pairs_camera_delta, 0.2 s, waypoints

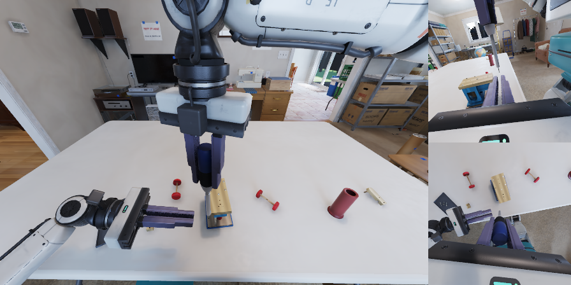R -15 71 286, 0 84 54, 94 19 -29, 30. L -65 197 369, 98 14 12, 2 58 -82, 9. Base. Camera 495, 0 -84 -54

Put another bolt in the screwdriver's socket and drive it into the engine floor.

R: position x=+0 y=-11 z=+13 rotation rx=+0.0 ry=+0.0 rz=+0.0 grip=-30 | L: position x=-41 y=+7 z=+12 rotation rx=+5.5 ry=-4.8 rz=+11.2 grip=+1 | base forward=+0 left=+0 turn_left=+0.0
